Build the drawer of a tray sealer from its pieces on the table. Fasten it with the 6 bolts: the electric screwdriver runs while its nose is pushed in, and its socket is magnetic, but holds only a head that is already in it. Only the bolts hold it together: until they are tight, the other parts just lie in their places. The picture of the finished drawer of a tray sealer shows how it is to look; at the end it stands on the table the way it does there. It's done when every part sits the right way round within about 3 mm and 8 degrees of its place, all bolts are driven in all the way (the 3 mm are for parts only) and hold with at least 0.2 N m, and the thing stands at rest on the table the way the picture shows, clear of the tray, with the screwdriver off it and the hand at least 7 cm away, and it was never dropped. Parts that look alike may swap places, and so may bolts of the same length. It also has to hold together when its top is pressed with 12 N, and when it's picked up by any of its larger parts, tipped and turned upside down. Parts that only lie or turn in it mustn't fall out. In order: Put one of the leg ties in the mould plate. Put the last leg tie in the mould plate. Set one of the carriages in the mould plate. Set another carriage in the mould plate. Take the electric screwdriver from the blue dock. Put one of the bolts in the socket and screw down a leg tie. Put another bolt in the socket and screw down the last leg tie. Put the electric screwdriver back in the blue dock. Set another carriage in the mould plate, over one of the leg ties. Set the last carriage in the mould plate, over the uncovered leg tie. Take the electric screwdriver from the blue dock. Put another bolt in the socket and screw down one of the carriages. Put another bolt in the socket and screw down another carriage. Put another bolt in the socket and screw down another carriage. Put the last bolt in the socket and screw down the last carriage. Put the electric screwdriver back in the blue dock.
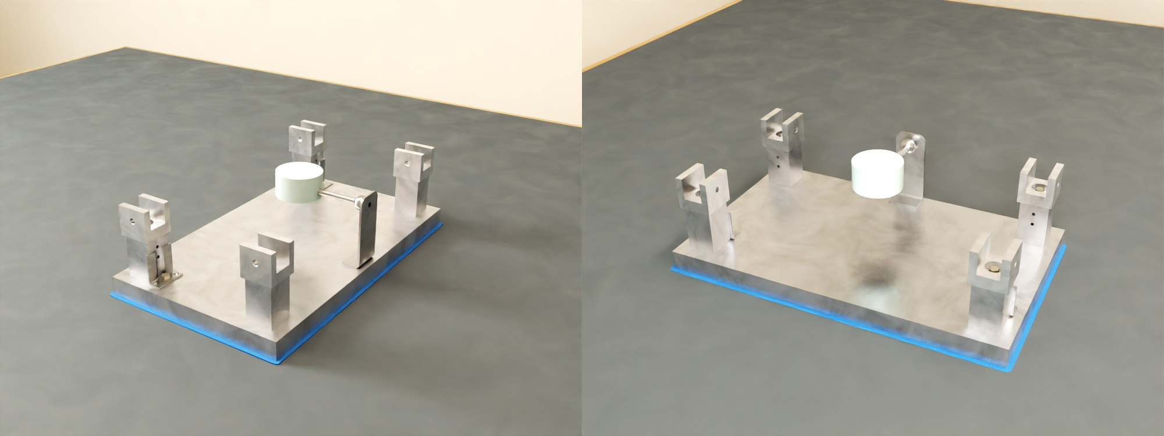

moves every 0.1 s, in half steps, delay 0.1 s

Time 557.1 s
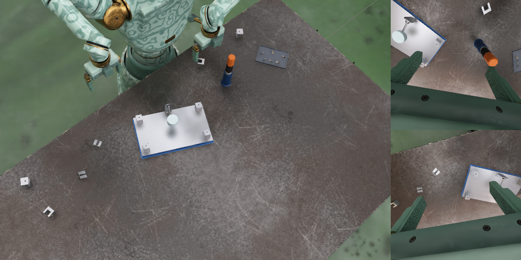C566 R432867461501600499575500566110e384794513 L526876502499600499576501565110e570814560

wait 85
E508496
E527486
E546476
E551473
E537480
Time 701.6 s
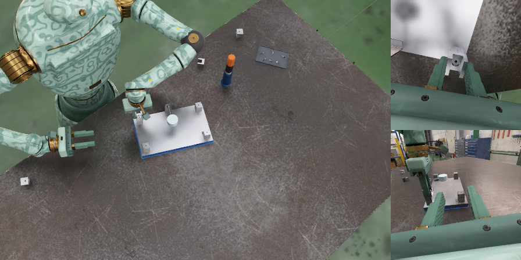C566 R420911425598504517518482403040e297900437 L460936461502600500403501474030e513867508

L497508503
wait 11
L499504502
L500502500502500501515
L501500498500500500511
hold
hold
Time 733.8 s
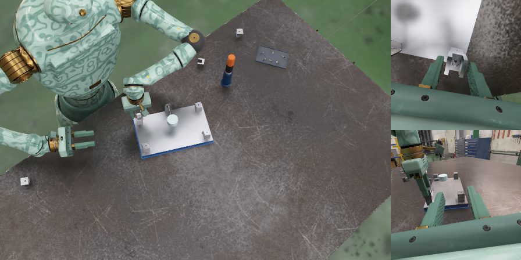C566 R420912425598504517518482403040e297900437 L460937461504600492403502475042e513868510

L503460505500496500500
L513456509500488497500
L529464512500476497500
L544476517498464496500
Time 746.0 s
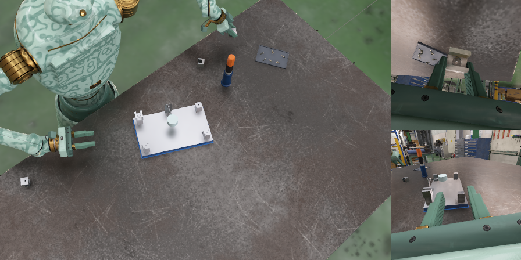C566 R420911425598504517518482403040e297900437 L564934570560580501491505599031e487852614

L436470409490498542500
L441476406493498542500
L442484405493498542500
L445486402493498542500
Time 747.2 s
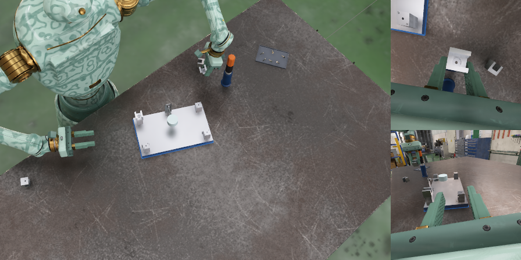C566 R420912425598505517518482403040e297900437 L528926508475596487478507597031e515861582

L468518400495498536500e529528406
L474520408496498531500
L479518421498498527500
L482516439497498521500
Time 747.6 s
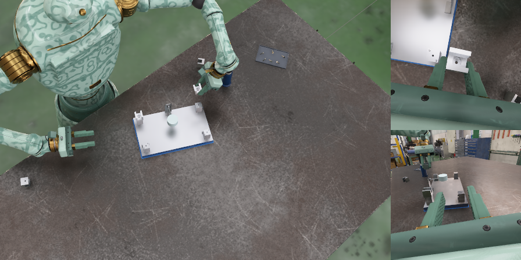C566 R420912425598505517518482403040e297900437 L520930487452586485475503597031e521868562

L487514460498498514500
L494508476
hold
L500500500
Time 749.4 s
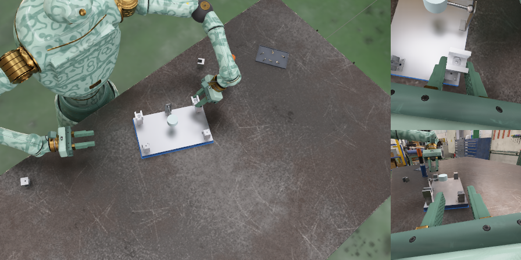C566 R420912425598504517518482403040e297900437 L518934477442579483474501597031e522872551

L517514502
L520516504
L514516505
L506512502
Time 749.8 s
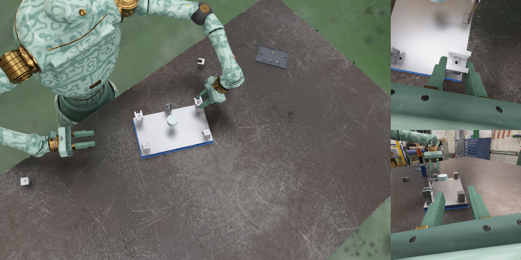C566 R420912425598505517518482403040e297900437 L522937477441579483474501597031e522874549

L502510501
L500508500
L500506500
L499504502
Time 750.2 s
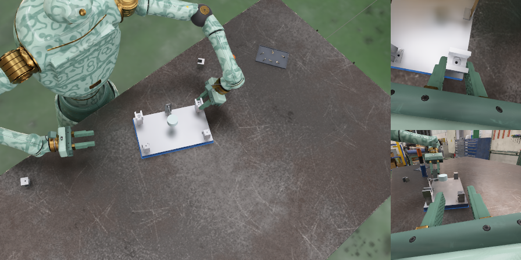C566 R420912425598505517518482403040e297900437 L522939477442579483474501597031e521875548

L499502502
L499502502
hold
hold
hold
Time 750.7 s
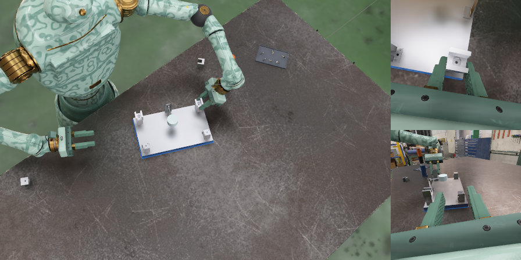C566 R420912425598504517518482403040e297900437 L522940477442579483474501597031e521875548

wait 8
L497498500500500500514
L497498500500500500510
hold
hold
hold
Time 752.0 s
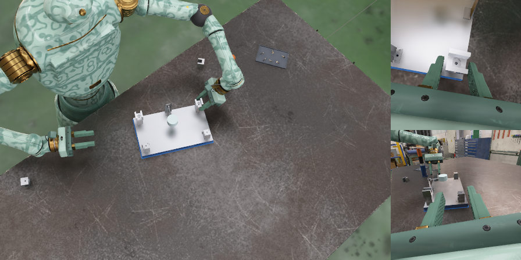C566 R420912425598505517518482403040e297900437 L522940477442579483474501597041e521875548

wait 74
L500496500
L504490501
L507480504
L513468506
L516460506
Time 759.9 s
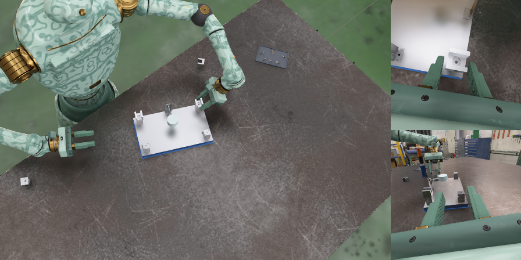C566 R420912425598505517518482403040e297900437 L523938478442579483474501597041e522874549

L517460504
L516464503
L513476503
L509486502
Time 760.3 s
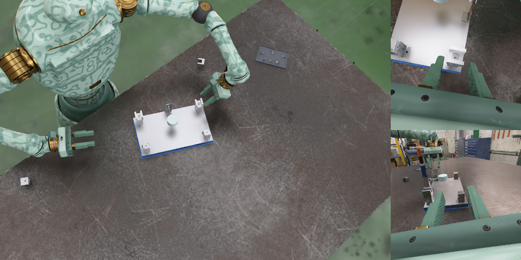C566 R420912425598504517518482403040e297900437 L527929479442579483474502597041e522870549

L503494500
hold
hold
hold
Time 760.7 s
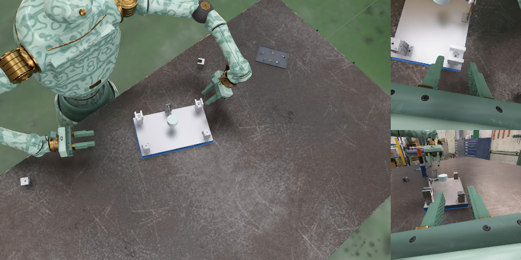C566 R420912425598504517518482403040e297900437 L527928479442579483474501597041e522870549

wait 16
L494494500
L480484499
L462468498500500503500e500498521
L445452502499500504500
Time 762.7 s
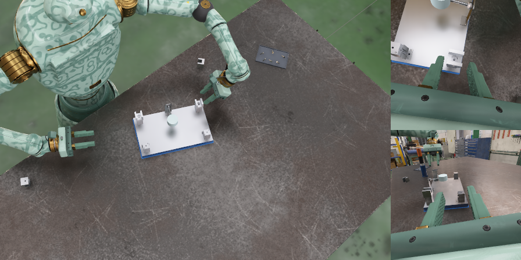C566 R420912425598505517518482403040e297900437 L524926478442579483474501597041e523869550

L434444506e497498540
L431438512e494500540
L435444517501500498500
L447456518e495496530
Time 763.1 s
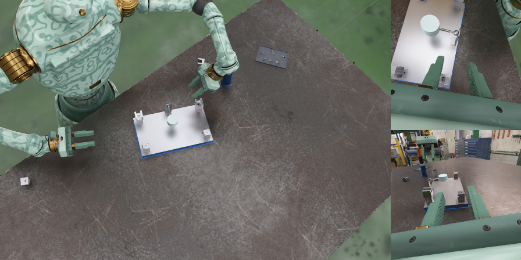C566 R420911425598504517518482403040e297900437 L511914480441579483474502596041e522869558

L467472514
L486488507500502500500
L496496502
hold
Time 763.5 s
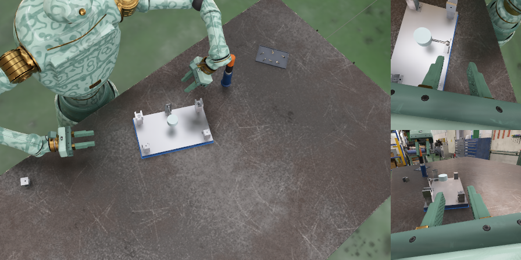C566 R420912425598504517518482403040e297900437 L505909482442580483474502597041e521868562

hold
hold
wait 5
L504498498494500495500
L508498494488502487500
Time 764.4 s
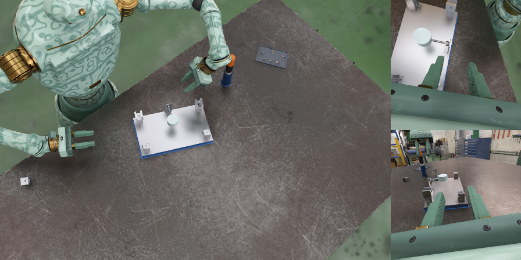C566 R420912425598505517518482403040e297900437 L505909482442580483474502597041e521868562

L516500488479504476500
L526500480466506465500
L535498475459510453500
L542494473454514444500
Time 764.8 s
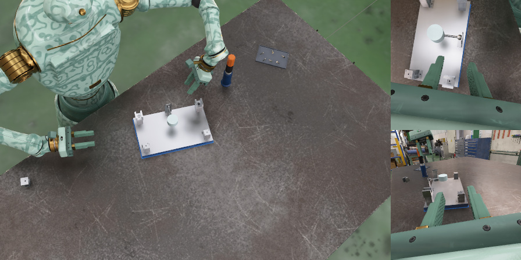C566 R420912425598505517518482403040e297900437 L510909478458585469481525595041e520868566

L545490473455518436500
L548486475459522435500
L547482477463524433500
L542478479465524430500
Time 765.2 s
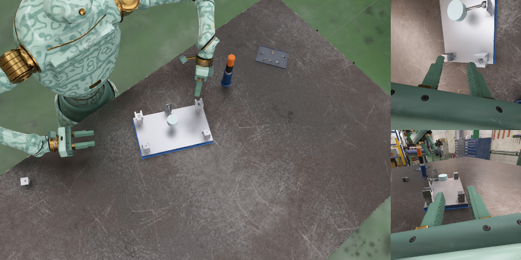C566 R420912425598504517518482403040e297900437 L520907472491583446513555582041e518868574

L537474482470526428500
L534472482472526428500
L532472485477526426500
L526470488479526426500
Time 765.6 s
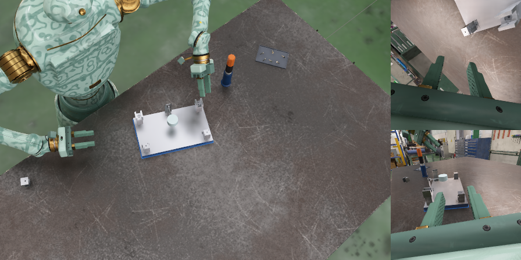C566 R420912425598504517518482403040e297900437 L528902468519567428557552564041e515867581

L523468488482526426500
L522468487486526424500
L517468486489526424500
L513466488491526426500
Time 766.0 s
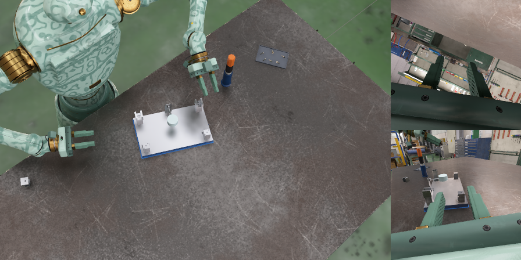C566 R420912425598504517518482403040e297900437 L533895465534543416588517544041e513866585

L511466491491524426500
L508466491492524424500
L504468490493524422500
L502470491495524424500
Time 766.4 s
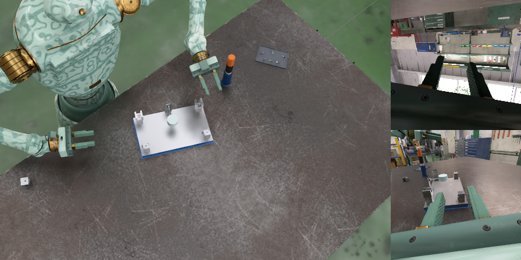C566 R420912425598505517518482403040e297900437 L535887463534515407589461526041e512868587

L495474493495522424500
L491474492495522427500
L488478492495522432500
L487482491496520438500
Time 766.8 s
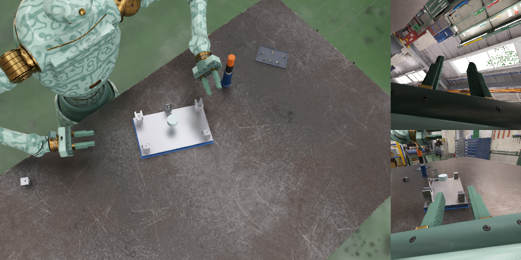C566 R420912425598505517518482403040e297900437 L534882461522499403564425515041e511872588

L493486496497518439500e437666472
L497490503497516434500
L490488505496520428500
L483488501495524424500
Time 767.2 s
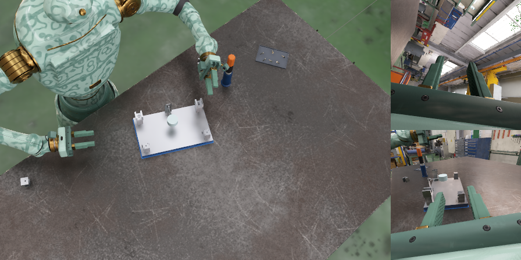C566 R420912425598505517518482403040e297900437 L532880461503491401518402510041e498905579

L482490500496528422500
L480494501496528422500
L479496503496530425500
L480502504496530425500
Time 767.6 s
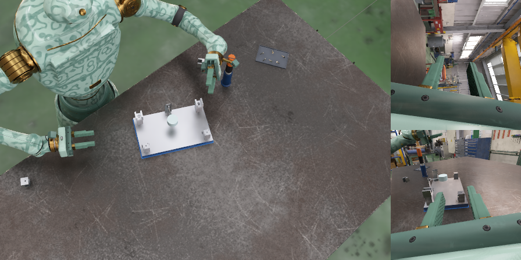C566 R420912425598505517518482403040e297900437 L528879461481492402471405514041e499908573

L483504507496532425500
L484508510497534428500
L487510512498538429500
L491514513498540429500
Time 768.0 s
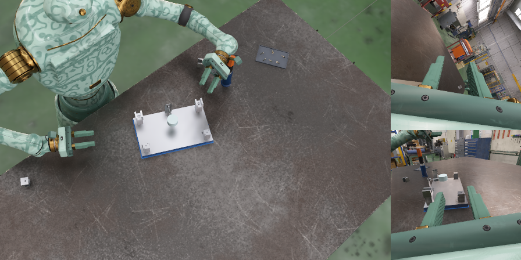C566 R420912425598505517518482403040e297900437 L524880462457506410431433528041e506901569

L492514515497538436500
L496508510499524459500
L499502504500510484500
hold
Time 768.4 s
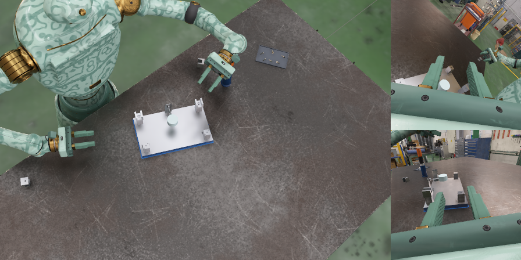C566 R420912425598504517518482403040e297900437 L523883465444524421419462546041e513892565

hold
hold
L497500503501506493500
L498508511501524469500
L503516518501540448500
